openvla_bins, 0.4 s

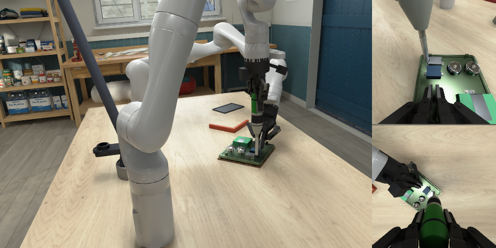R 228 -66 977, 9 93 35, 16 33 -93, 37. L 266 68 1108, -30 91 -29, -85 -12 51, 6. Camera 1265, -7 -94 -34

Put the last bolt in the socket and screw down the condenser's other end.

128 133 130 128 128 128 85 128 128 128 128 128 128 24
